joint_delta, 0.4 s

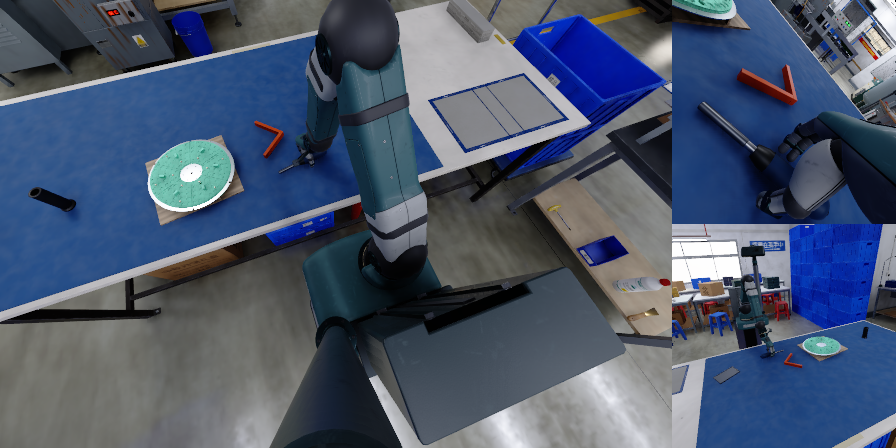R joints -8 33 126 -16 -4, 543 81 21, 0 -4 -100, 98 19 0, 54, tips 16 12 124, 21 82 125, 3 81 125. Torso joints 559. Base. Camera -7 155 725, 34 -12 -93, -33 -95 0

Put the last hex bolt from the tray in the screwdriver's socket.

R500491502507500505t500497500i500502500m501503500 B500500500
